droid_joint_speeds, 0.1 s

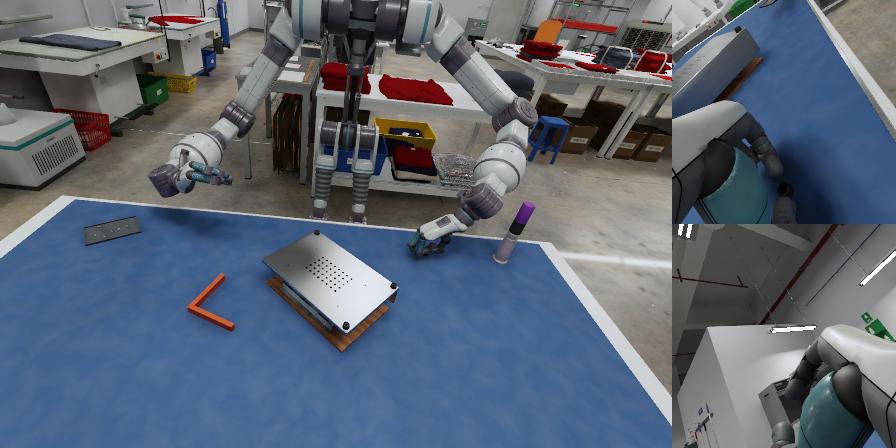R joints 12 30 4 77 141 -74 -46, 578 -320 990, -2 100 -7, 76 6 64, 15, tips 24 33 134, 26 82 136, 9 55 93. L joints 32 56 -49 93 90 -51 -60, 540 298 763, 0 0 -100, -28 96 0, 14, tips 25 -34 133, 26 -82 135, 9 -54 92. Torso joints 568. Base. Camera 1365 -19 1461, -80 1 -60, -6 99 10

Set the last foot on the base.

[0.00, 0.00, 0.00, 0.00, 0.00, 0.00, 0.00, 0.87, 0.000, 0.000, 0.000, 0.000, 0.000, 0.000, 0.000, 0.000, 0.000, 0.00, -0.01, 0.00, -0.01, 0.00, 0.00, 0.00, 0.88, 0.000, 0.000, 0.000, 0.000, 0.000, 0.000, 0.000, 0.000, 0.000, 0.000, 0.000, 0.000, 0.00]
